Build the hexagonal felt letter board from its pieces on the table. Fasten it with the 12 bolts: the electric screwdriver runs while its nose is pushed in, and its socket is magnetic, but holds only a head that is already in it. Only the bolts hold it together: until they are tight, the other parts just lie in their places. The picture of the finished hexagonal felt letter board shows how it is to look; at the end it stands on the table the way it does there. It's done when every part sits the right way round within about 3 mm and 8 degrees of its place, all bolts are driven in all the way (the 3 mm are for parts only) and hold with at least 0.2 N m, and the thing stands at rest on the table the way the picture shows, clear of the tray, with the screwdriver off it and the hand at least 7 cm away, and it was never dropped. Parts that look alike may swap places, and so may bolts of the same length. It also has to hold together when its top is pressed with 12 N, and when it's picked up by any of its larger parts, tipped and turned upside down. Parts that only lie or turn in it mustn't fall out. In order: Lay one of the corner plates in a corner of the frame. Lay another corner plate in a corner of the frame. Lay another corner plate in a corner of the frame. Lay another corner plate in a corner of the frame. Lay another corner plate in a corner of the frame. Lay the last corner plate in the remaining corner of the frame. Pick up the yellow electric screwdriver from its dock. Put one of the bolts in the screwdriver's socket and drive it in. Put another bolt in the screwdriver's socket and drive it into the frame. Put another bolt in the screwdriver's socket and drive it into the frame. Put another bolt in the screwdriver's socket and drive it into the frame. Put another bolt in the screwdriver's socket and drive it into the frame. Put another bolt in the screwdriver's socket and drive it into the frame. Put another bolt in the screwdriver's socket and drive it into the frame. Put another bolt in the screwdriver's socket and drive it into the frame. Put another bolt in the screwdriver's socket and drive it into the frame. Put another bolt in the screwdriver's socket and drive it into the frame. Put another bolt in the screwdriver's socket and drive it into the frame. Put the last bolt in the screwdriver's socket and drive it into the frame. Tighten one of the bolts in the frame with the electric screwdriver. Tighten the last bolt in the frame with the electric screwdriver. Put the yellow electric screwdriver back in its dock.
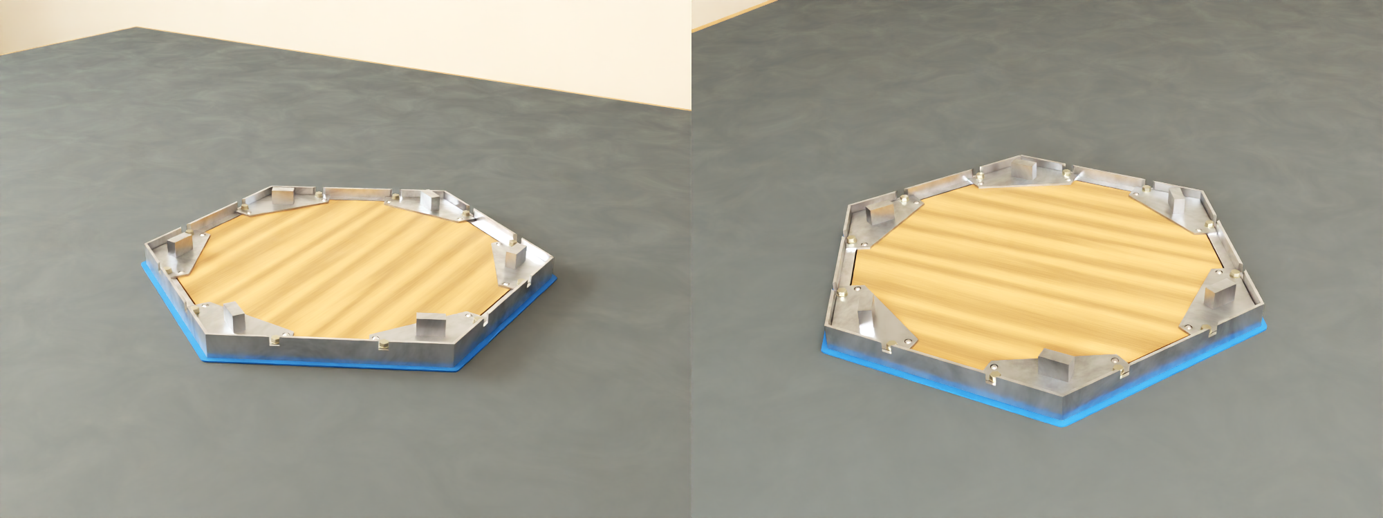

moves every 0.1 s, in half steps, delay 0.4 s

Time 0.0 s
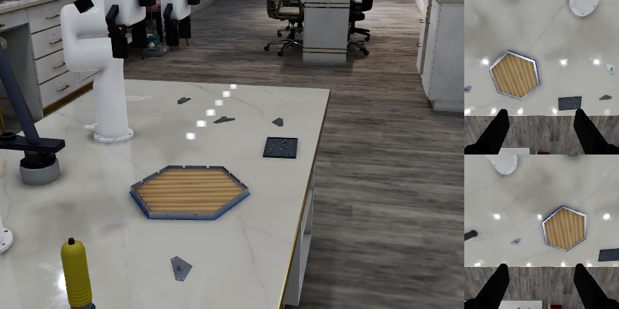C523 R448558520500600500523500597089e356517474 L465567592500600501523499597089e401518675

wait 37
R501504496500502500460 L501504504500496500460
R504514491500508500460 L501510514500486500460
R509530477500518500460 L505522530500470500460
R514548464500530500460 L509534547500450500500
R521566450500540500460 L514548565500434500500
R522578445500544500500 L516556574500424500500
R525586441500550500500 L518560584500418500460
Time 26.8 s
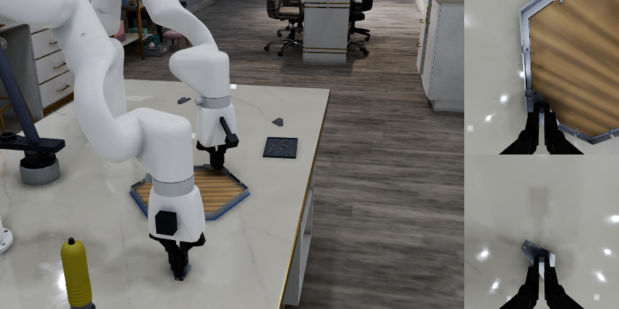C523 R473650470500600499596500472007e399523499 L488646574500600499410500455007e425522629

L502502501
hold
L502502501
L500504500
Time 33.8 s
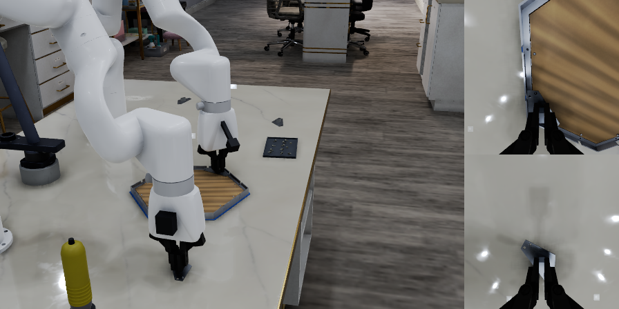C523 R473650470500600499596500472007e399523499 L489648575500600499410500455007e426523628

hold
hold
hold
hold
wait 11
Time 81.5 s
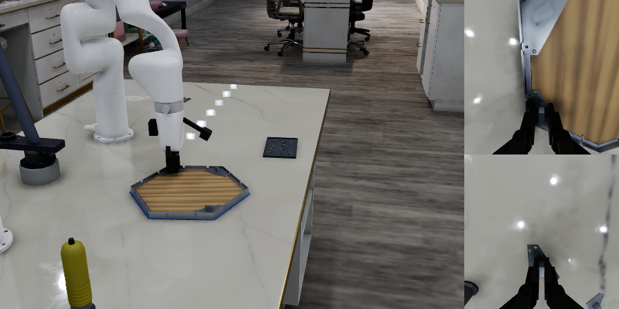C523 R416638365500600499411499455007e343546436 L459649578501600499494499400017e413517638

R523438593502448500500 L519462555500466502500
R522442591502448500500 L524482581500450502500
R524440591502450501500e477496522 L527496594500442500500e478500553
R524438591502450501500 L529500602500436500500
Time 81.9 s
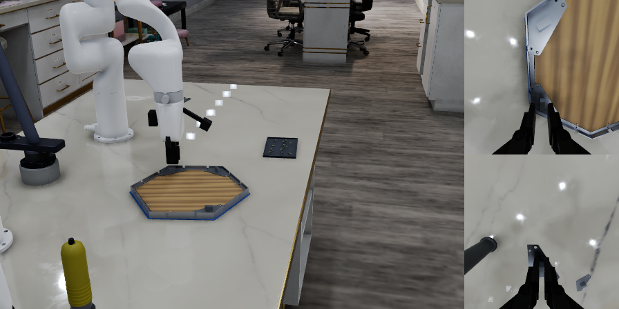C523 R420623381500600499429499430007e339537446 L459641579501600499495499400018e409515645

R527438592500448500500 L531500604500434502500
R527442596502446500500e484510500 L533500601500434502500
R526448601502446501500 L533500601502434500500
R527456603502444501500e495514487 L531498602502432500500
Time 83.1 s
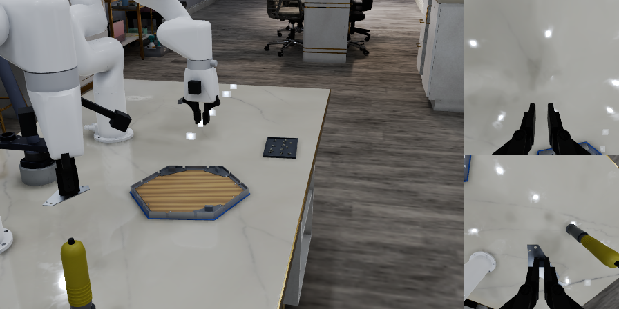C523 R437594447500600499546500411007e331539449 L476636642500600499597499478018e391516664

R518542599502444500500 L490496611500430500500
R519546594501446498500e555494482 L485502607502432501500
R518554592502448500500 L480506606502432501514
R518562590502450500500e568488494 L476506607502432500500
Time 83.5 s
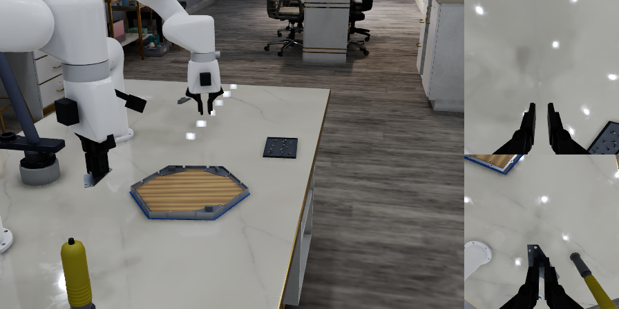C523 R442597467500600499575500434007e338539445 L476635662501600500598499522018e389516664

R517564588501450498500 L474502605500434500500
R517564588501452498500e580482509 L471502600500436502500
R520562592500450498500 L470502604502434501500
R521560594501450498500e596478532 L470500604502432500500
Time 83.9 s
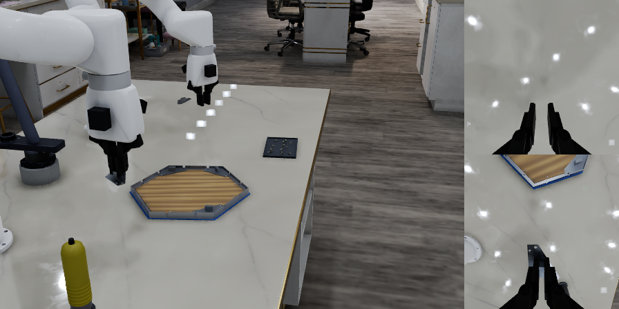C523 R446607488499600500595501470007e350537441 L473636685500600500574500567018e389516661

R522560591501450498500 L468498605500432500500
R523562579501456498500e589488546 L469496600500436500500
R522562565501464498500 L468498596500438500500
R515562544501474498500 L468498598502436500500
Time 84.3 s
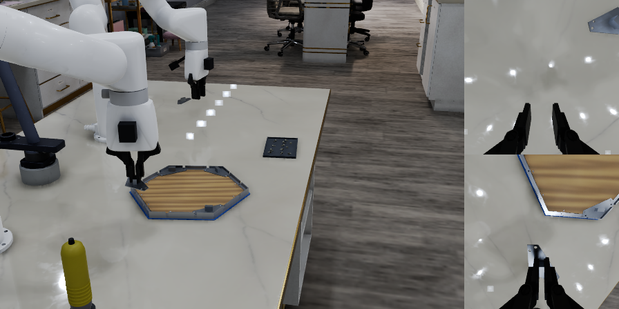C523 R450622510499600499599501511007e374531446 L466636710499600500527500596032e397515661

R510550522503488497500 L473502585500444502500
R502540510501496498500 L477502574500452502500
R502524501 L484500553502466500500
R500510500 L489500538502476500500
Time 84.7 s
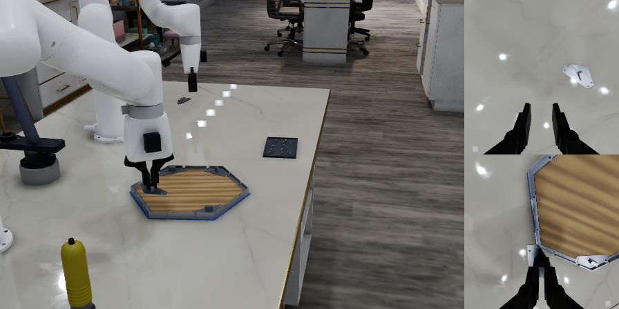C523 R453634525499600499592502539007e388529454 L460635729500600500484500599032e404515663

L497500523500486500500
L498500509
hold
hold
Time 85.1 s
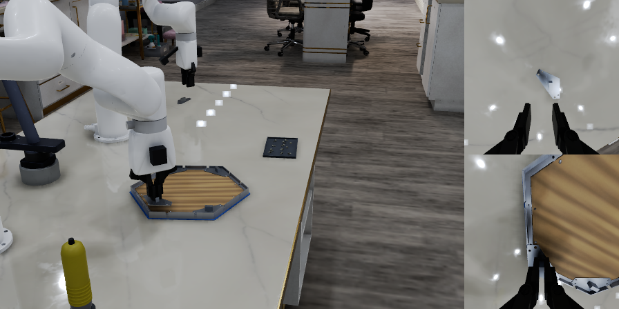C523 R454643528500600500590500544007e395530458 L454636744499600500451500587032e415517666

hold
L502500500
hold
hold
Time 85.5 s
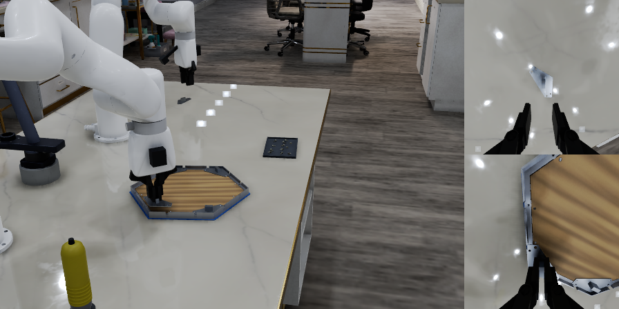C523 R454643528500600500590500544007e395530458 L454636748499600500445500584032e418517667

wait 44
R500506500 L498508500
R500514500 L496518501
R500516500 L489532497500502500500
R500514500 L485540497
R500508500 L485542497
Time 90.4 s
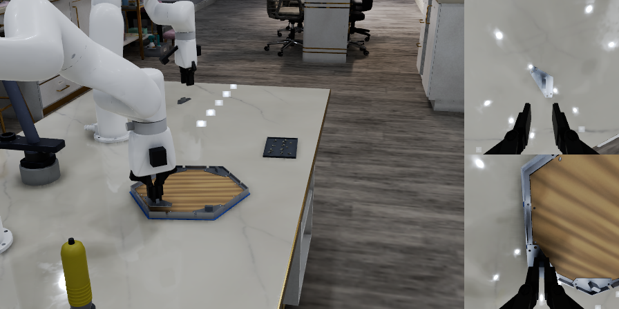C523 R454643528500600500590500544007e395530458 L454636748499600500446500584032e418517667

R498504499 L489538498502500500500
L494532499
R498502499 L494526499
R500504500 L498520499
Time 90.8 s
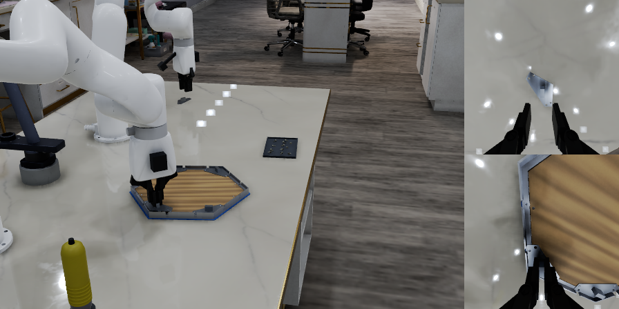C523 R454646528500600500590500544007e397530459 L451644747499600500446500584032e423519669

R500506498 L500516498500500500468
R500506498 L500510500
hold
R498504500
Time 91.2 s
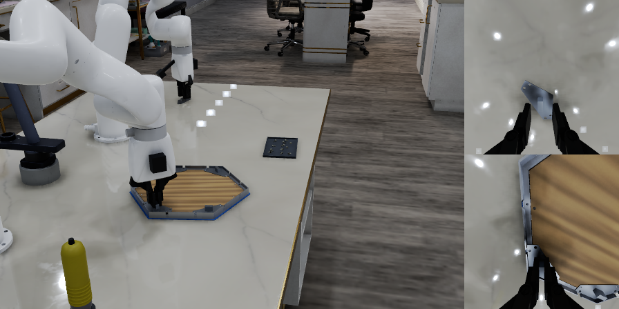C523 R454647528500600500590500544007e396530459 L450649747499600501447499585032e426521671

R498502500
hold
hold
hold
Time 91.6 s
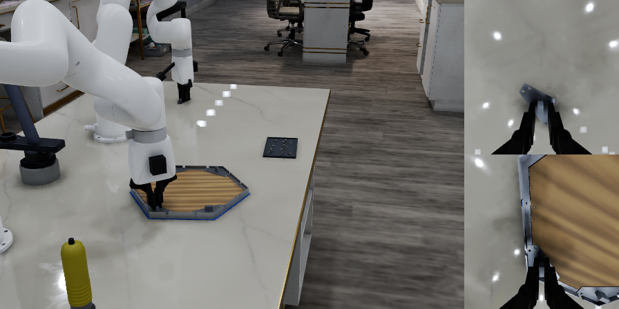C523 R454648527501600500590500544007e397530459 L450651747499600500446499584014e428522672

hold
hold
hold
hold
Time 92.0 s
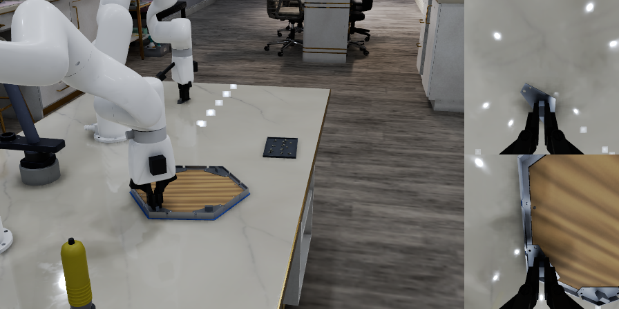C523 R454648527501600500590500544007e397530459 L450651747499600500447499584007e428522672

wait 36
R500502500500498500515 L500494500
R500502500500498500511 L500484500
L501466498500502500500
L502440489500504500500
R502496501 L506430472500512500500
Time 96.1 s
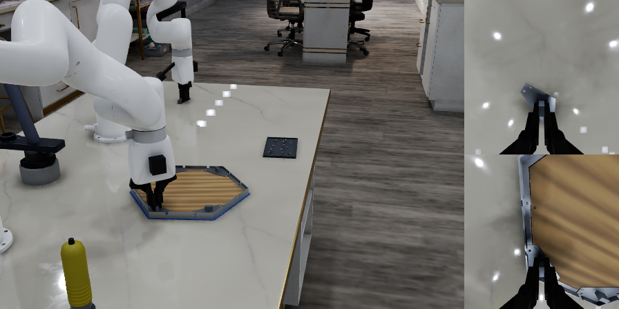C523 R453648528501600500590500544007e397530459 L450651747499600500447499585007e428522672

R500490502 L514448439498524500500
R502476501 L522476406499534502500
R502456500500502500500 L525490393500540502500
R499446488500508500500 L529496390500544500500
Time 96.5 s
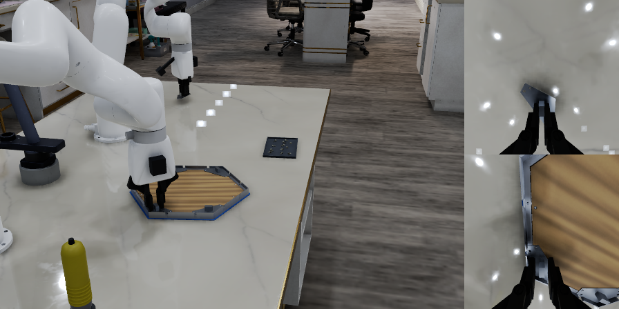C523 R453648527500600500590500544018e397530459 L451641745500600501449499586007e416517667

R492454467500522500500 L529500392498544500500
R483470440500538502500e434498465 L530500396498542500500
R477484415500554502500 L531500392498542500500
R475494399500564502500 L527498393500542500500
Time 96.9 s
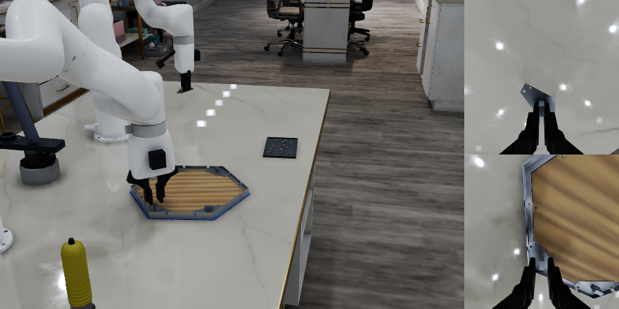C523 R454641528501600500590499543018e391529457 L455636726499600501472499596007e396515662

R471498396500568502500e407506471 L525496393500542500500
R470498394500570502500 L526496395500542500500
R471498396500570502500e409510489 L530498396498542500500
R472498392498570500500 L531500392498542500500
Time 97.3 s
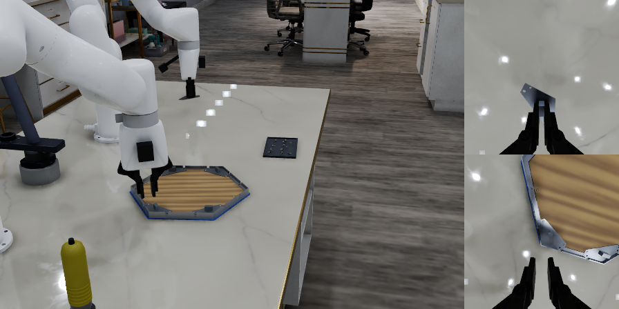C523 R451635516501600500598499520018e380528452 L461636706500600501500499600007e388516660

R471500396498568500500e417510508 L526498397498542499500e503502520
R466502395500570502500 L523498398498542499500
R460502394500572502500 L522498396498542500500
R453504398498572500500e428508532 L525500393498542500500
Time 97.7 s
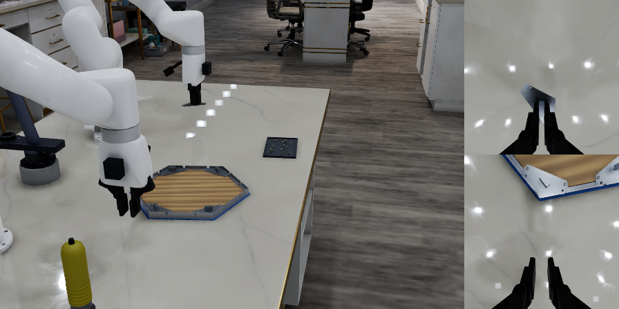C523 R444635490501600501593500462018e354530448 L468636681499600502535499594007e383517660

R449504401498572500500 L530500394500542500500
R445502402500572500500 L531498392500542500500
R441500403500572500500e445504546 L529496390498542500500
R436500406498572500500 L523498392498542499500
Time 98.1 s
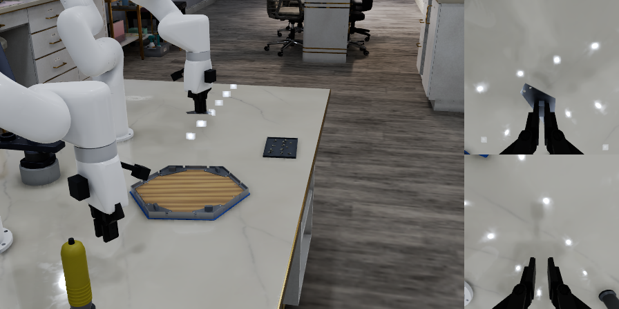C523 R436635468500600500562500421018e338532452 L473635658500600501562499579007e387516663

R433500411499570502500 L524500395498542499500
R428502417500570502514e467500549 L526500395498544500500
R424502417500572500500 L527500393500544500500
R421502422500570500500 L525502393500542500500
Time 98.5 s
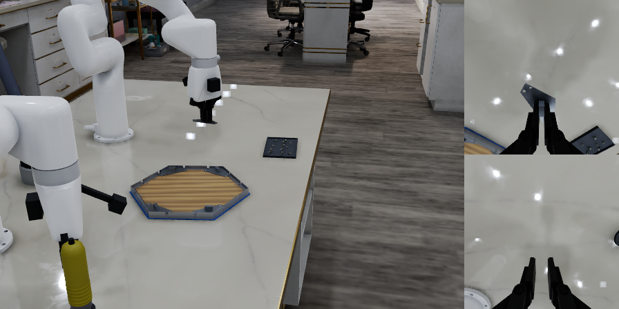C523 R426635449500600500519500402018e328533460 L479635638500600501581499559007e395515661

R422504424498568500500e493492539 L526506395498542500500
R421504422498568500500 L528506396498540499500
R420500423500568500500 L530502394500542498500
R420494423500568500500e509488518 L531498390500542498500
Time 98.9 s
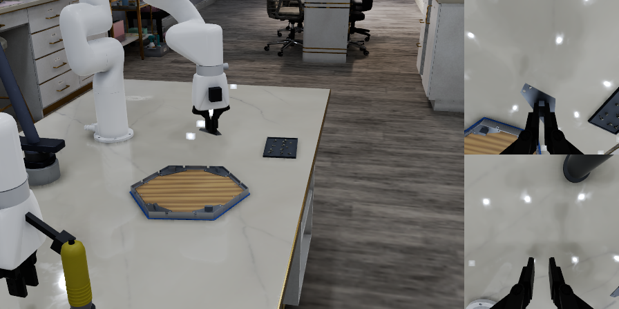C523 R409636429500600500460500408031e320533473 L485635612500600501596499526007e410515650

R416492424500570502500 L528498388500542500500
R417494428500568502500 L527500391500542500500
R419496427498566500500e516490496 L530498386500542500500
R424500434500560500500 L530500386500542500500
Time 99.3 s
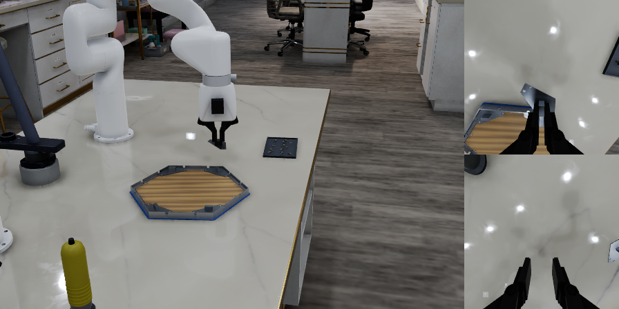C523 R394636415500600500425500434032e321531478 L490636593501600500600499500007e418517642

R440502447500550500500 L524502397500540498500
R455502459498538500500 L520512413498534499500
R471502474498524500500 L514528439498524499500
R484500483500514500500 L510540467500514500500
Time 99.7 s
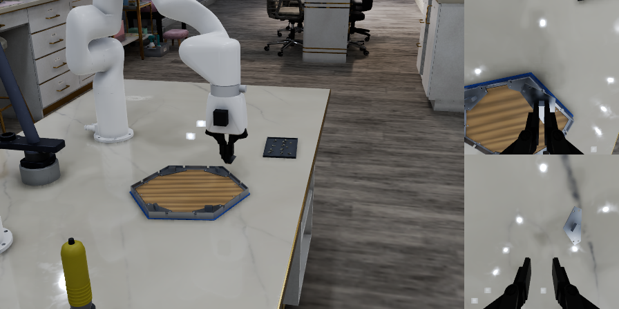C523 R375635399500600500402500479032e324528479 L496636568500600501595500469007e427523629

R494500493500506500500 L505536488
L503518497
hold
R500500500
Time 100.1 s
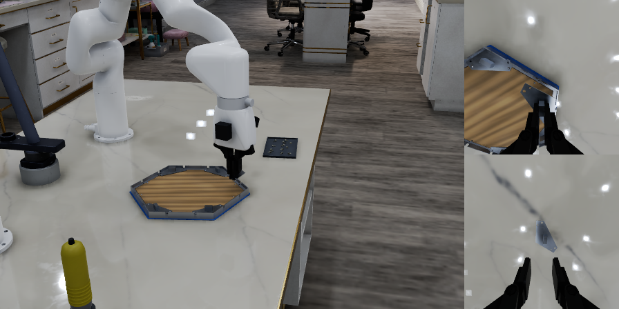C523 R365635390500600500400500509032e326528476 L501639550501600500584500446007e435532619

hold
hold
hold
hold
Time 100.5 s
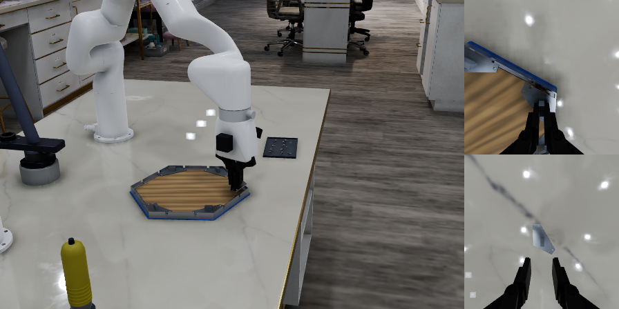C523 R364635389500600500401500511032e326528476 L501644548501600500583500444007e437534617

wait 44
R500502500 L500502500
R501508496 L498506500
R500518492 L498512500
R501530485500502500500 L500514500
R500540484 L502514501
R501540487
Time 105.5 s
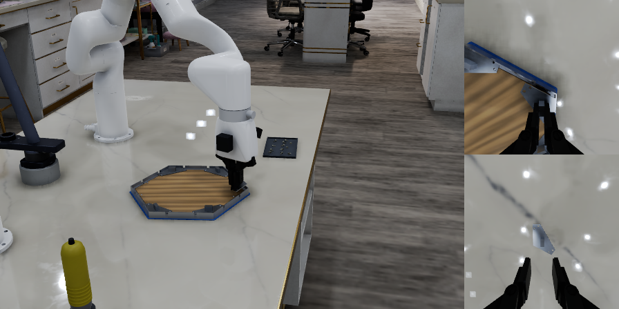C523 R364636389500600500401500511032e326528475 L501644548501600500583500444007e437534617

R500534492 L503504503
R499530494
R497528497 L502502500
R495522497 L504502499
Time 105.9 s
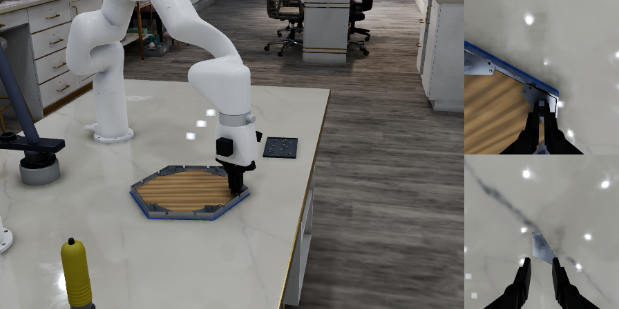C523 R364643386500600501401500512032e326530470 L501647548501600500583500444007e438535616

R500516500500500500468 L504504499
R498508500 L502504501
R500502500 L502504501
hold
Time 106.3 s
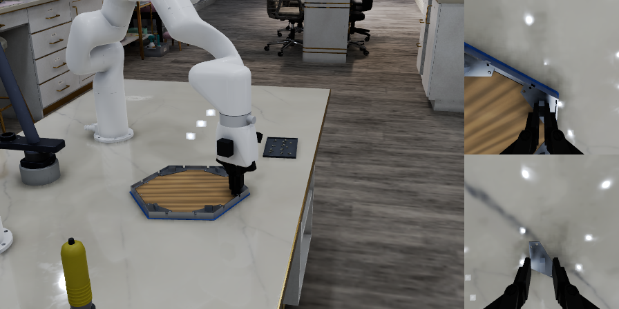C523 R364649385500600501401500512032e325532465 L502647548500600500583500444007e438535616

hold
hold
hold
hold
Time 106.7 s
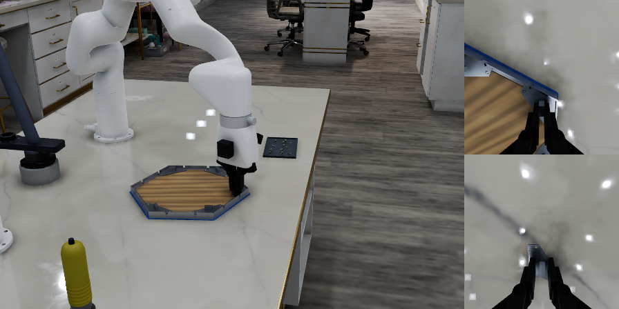C523 R364650385500600501401500512009e324533464 L502648548500600500583500444007e438536616

hold
hold
hold
hold
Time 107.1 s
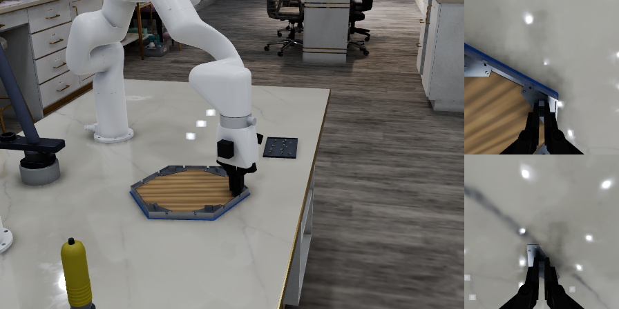C523 R364650385500600501401500512007e324533464 L502648548500600500583500444007e438536616

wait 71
L502502501500500498515
R500492500 L502502501500500498511
R500482500
R502460501498498500500
R506438509500496500500 L498500499500502500500
R523436527500486500500e508476550 L498496499
R544452555502474500500 L498490499
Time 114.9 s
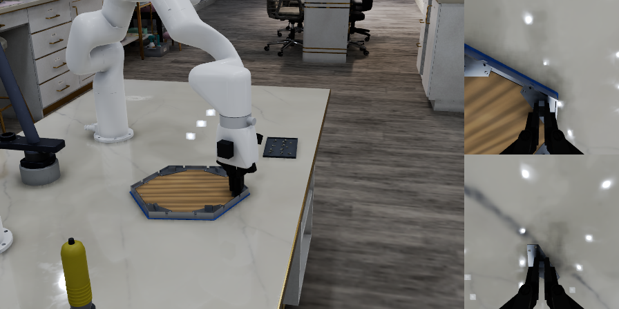C523 R364649385500600500401500512007e325533465 L502648548501600500583499444011e438536616

R562478578502464500500 L498472499
R573490581502460500500 L500448498500500500490
R572500583502460500500e484504527 L506442515500510500500
R570498586500458500500 L512450540500524500500
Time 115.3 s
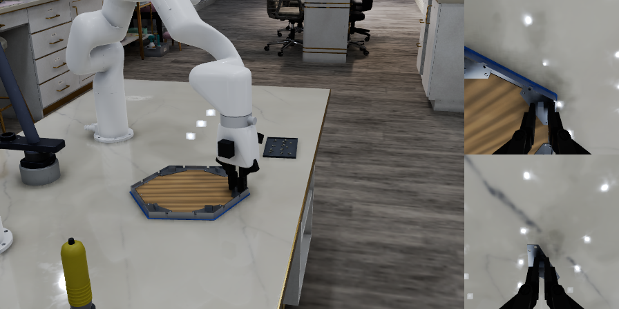C523 R367638389500600499400500505007e327528475 L502648549501600500583499444018e438535616

R564500585500460500500e476514520 L522468573502540501500
R566500585502460500500 L526482588500554502500
R566502585502458501500 L532492599500560502500
R567502582500458500500e487510489 L536496606500562500500
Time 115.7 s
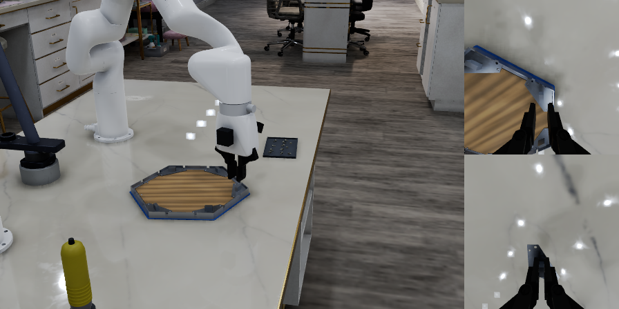C523 R380636404500600500402500480007e325527481 L502639549501600500581499441015e436532619

R569504582500458500500 L538492606500566500500
R570500578500460500500 L538490604500566502500
R572498577502460500500e511500462 L535492603500564502500
R575498581502458500500 L536492606500564500500
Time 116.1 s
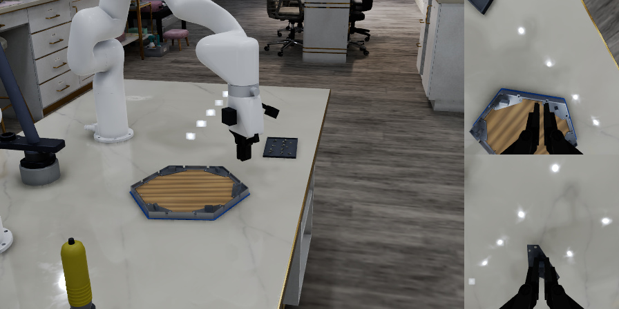C523 R394635421499600500412499452007e322529484 L508634567501600500555500417006e435527629

R571500580502460500500 L533494601500564500500
R567500581502460500500 L531492604500564500500
R566498579500460498500e547488458 L533490603500564500500
R569498580500458498500 L530492600500562500500
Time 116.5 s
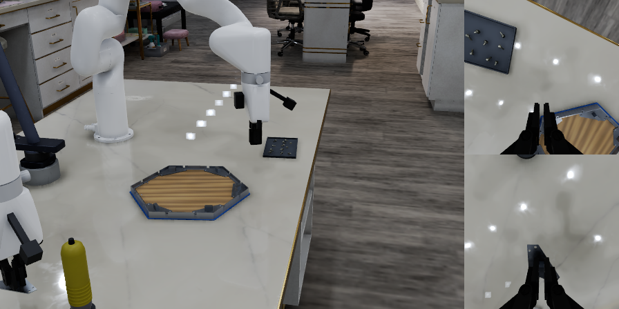C523 R410636439499600499432499427007e322530478 L516632589500600500510499400006e434523638

R566498585502458500500 L527492586500554500500
R561498590502458500500 L524492572500544500500
R551500593501458498500e567484486 L518494549500532502500
R548498597500456498500 L510500535502522501500
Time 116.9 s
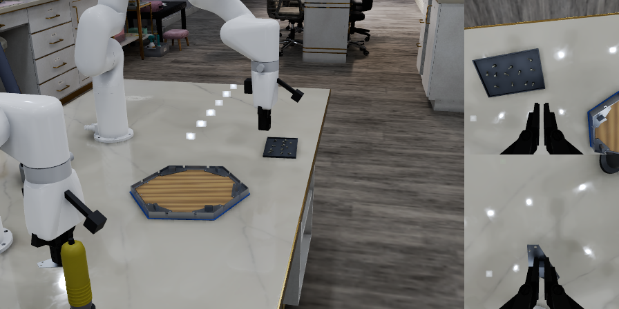C523 R424636456499600499456499410007e331527469 L522631611500600499464499407006e433522645

R541498599500456500500 L507502519502510500500
R539496602502456500500e568486508 L501500506
R529500604502456500500 L500500502500500500500
R522502606502456500500
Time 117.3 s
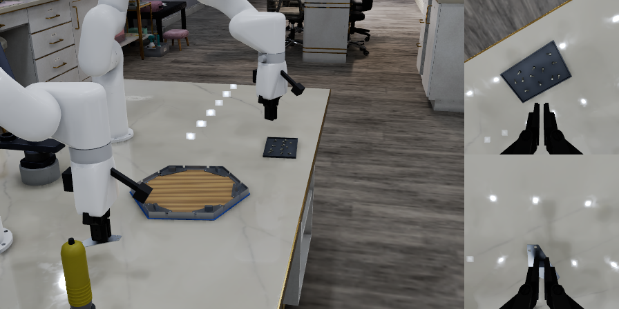C523 R439636478499600499490499400007e350521465 L527629627499600499434499425006e435522649

R508504603502458500500
R505502604501458498500
R496504602500458500500e538492536
R494502602500458500500
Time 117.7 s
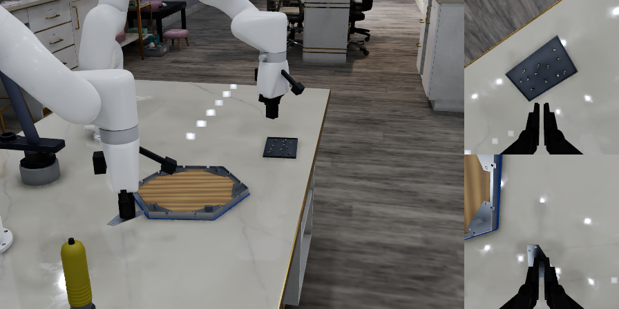C523 R446635497500600499520499402007e361519467 L528629629500600500431499427006e435522649

R491502605502460500500
R489500608502460500500
R488502602502462500500
R486504596502464500500
